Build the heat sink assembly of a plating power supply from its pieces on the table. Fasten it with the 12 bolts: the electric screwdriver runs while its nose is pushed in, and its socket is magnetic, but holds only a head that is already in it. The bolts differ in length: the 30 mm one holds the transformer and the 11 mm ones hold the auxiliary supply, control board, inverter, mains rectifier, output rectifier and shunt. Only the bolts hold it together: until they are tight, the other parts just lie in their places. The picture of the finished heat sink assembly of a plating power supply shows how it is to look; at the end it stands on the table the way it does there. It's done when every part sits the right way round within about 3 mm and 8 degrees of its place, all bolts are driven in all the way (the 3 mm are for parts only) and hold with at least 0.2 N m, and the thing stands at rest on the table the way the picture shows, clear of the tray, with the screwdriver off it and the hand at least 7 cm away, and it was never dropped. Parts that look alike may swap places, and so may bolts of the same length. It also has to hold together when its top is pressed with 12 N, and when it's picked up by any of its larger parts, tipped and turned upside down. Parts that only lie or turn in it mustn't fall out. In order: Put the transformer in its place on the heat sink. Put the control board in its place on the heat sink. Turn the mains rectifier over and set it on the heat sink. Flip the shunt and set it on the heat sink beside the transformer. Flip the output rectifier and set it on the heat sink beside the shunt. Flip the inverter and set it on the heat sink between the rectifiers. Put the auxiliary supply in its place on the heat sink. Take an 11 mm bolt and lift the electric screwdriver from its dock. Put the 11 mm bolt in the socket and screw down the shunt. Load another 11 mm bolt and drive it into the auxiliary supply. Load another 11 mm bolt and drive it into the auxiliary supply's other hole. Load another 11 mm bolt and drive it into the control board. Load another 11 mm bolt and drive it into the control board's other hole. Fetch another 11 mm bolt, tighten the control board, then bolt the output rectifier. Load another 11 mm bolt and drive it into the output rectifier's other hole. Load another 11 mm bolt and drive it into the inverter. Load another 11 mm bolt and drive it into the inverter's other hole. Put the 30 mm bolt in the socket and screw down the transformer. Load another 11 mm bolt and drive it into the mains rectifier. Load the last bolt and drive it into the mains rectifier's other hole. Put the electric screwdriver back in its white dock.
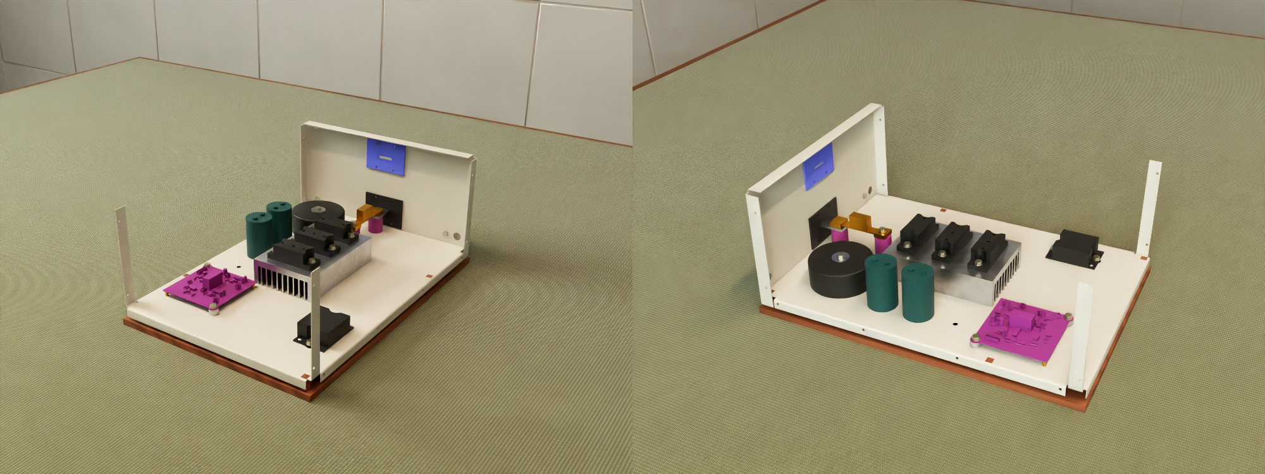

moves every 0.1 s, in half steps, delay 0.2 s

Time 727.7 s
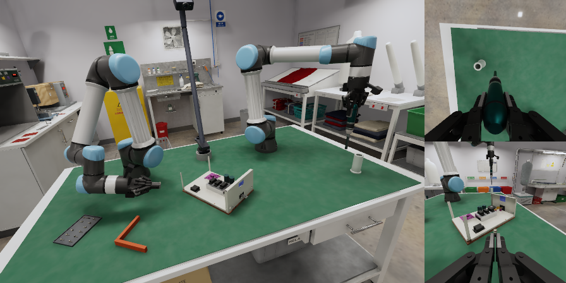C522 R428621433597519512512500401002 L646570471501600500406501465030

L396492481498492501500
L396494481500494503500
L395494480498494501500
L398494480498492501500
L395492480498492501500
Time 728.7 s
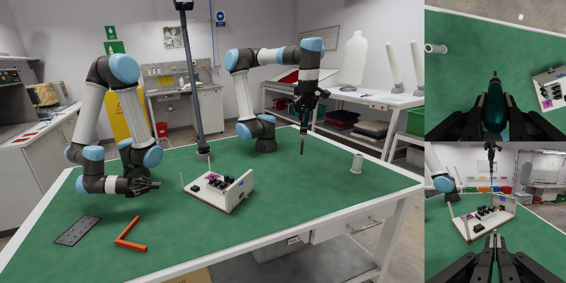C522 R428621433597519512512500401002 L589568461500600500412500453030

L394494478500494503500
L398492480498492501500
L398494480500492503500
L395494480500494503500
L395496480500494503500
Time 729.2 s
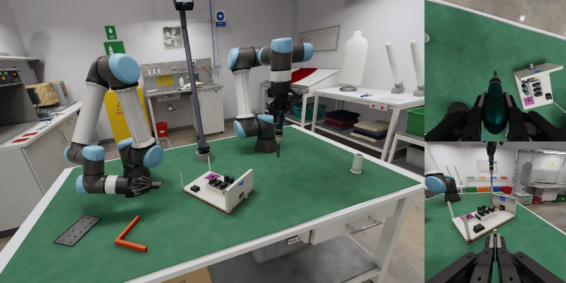C522 R428621433597519512512500401002 L560566456501600500416501446030

L395494480498492501500
L397494479498492501500
L395494480500494503500
L398494480500494503500
L394494478498492501500
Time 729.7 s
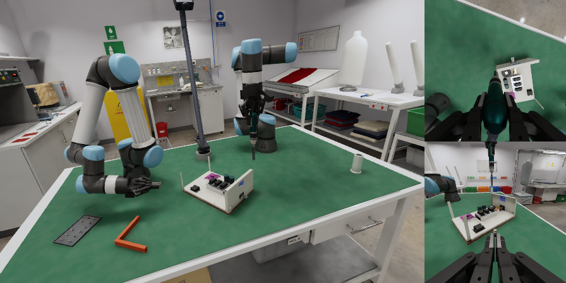C522 R428621433597519512512500401002 L531565451501600500420501441030

L394496478498492501500
L398496480500494503500
L398494480500494503500
L397494479501492502500
L397494479500492500500
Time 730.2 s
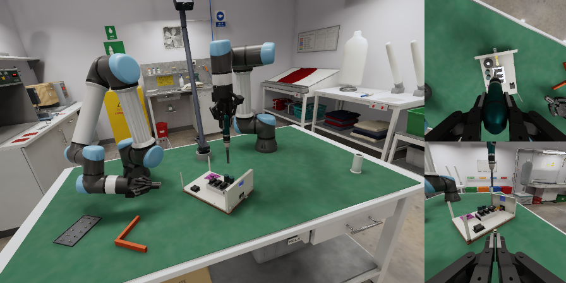C522 R428621433597519512512500401002 L502564446501600500424500436030

L397496479498494501500
L397494479498494501500
L396496481501492502500
L396496481501492502500
L395496480500494503500
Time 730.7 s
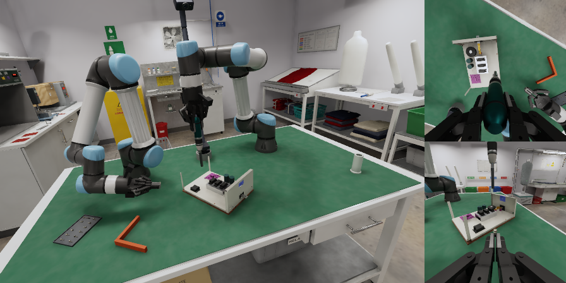C522 R428621433597519512512500401002 L474562441501600500428500430030

L398496480498494501500
L397498479500492500500
L401506480500492500500
L417518484
L440526489498496501500
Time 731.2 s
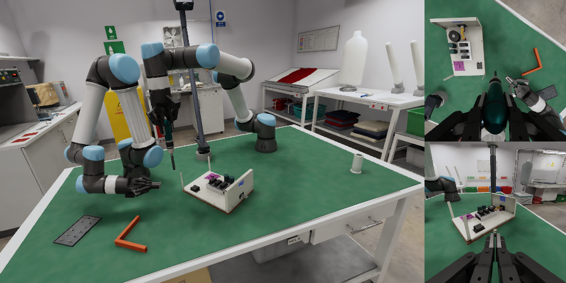C522 R428621433597519512512500401002 L445561436501600500433500425030

R500500500 L468530494
L488528495
L499520498501500502500
L500512500
hold
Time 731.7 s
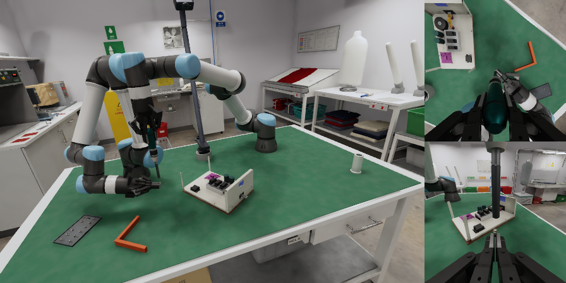C522 R428621433597519512512500401002 L431569433501600500436500423030

hold
hold
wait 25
L500502500
L500510500
L501514502
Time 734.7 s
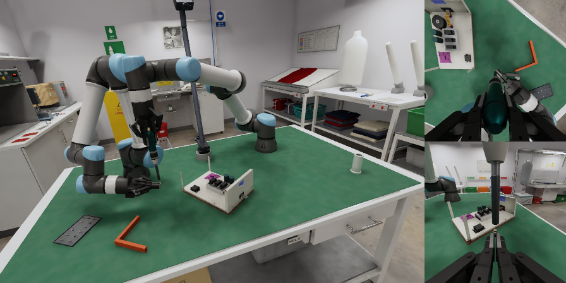C522 R428621433597519512512500401002 L431570433500600500436500423030

L501512502
L500506500
L500502500
L500500500
L500502500
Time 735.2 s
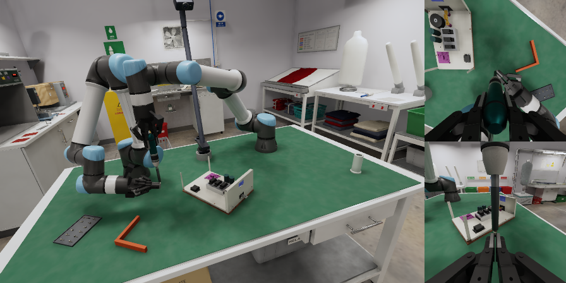C522 R428621433597519512512500401002 L431573433500600500436500423030

hold
hold
L500500500
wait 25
L500498500
L500496500500506500500
L500498500500518500500
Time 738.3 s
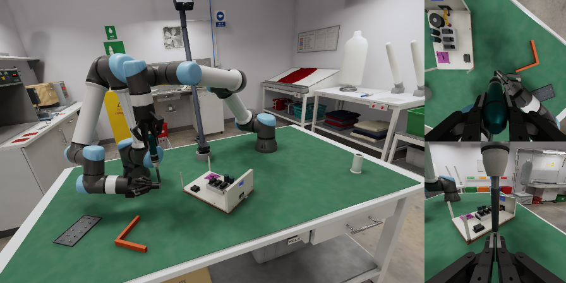C522 R428621433597519512512500401002 L431574433500600500436500423030

L501500502500526500500
L501500502500528500500
L501500502500528500500
L500500500500528500500
L500498500500522500500
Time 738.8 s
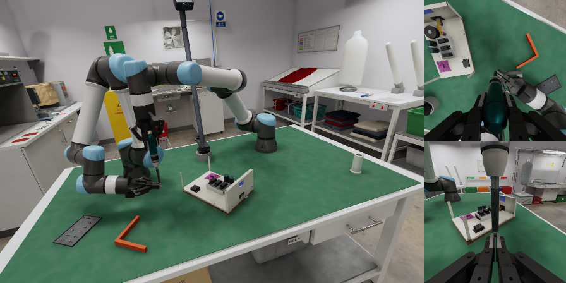C522 R428621433597519512512500401002 L431574433500600500422500437030

L499496498
L500496500500508500500
L501500502500518500500
L501500502500526500500
L500500500500528500500
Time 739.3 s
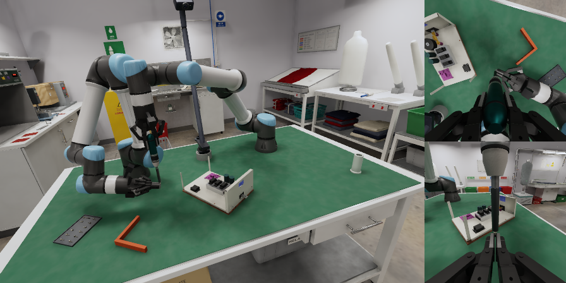C522 R428621433597519512512500401002 L431574433500600500413500451030

L499500498500528500500
L500500500500528500500
L500500500500528500500
L501498502500528500500
L500500500500528500500
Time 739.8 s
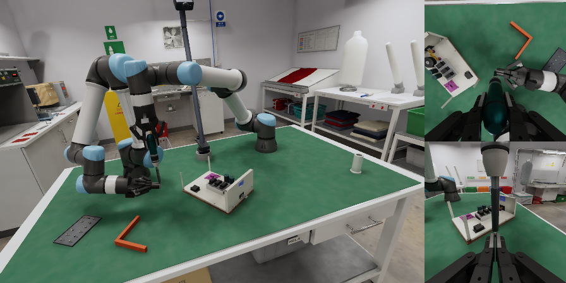C522 R428621433597519512512500401002 L431574433500600500403500475030

L498498501500528500500
L499500498500528500500
L500498500500528500500
L502498499500528500500
L501498502500528500500
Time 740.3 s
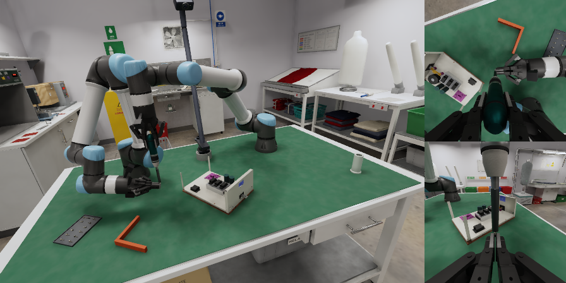C522 R428621433597519512512500401002 L431574433500600500400500502030

L501498502500528500500
L498498501500528500500
L499498498500528500500
L500498500500528500500
L502498499500520500500
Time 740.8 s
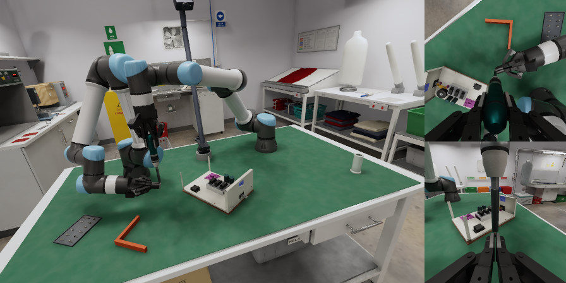C522 R428621433597519512512500401002 L431574433500600500404500529030

L501498502500510500500
L500500500500500500500
L498500501500490500500
L500500500500484500500
L500498500500484500500
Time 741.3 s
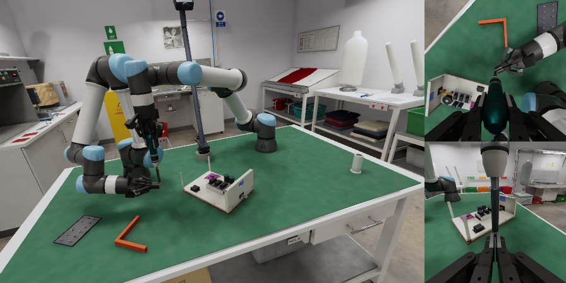C522 R428621433597519512512500401002 L431574433500600500408500539030

L500498500500484500500
L500498500500484500500
L500498500500490500500
L500498500500500500500
L500498500500506500500
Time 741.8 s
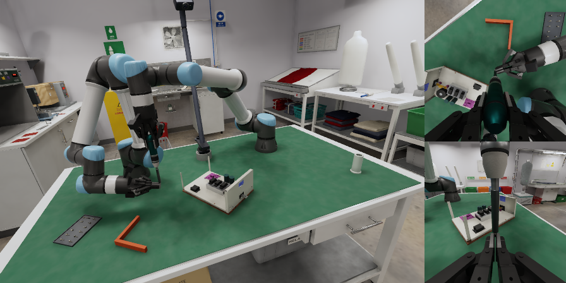C522 R428621433597519512512500401002 L431574433500600500403500525030

hold
hold
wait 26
R500500500500500500511
hold
hold
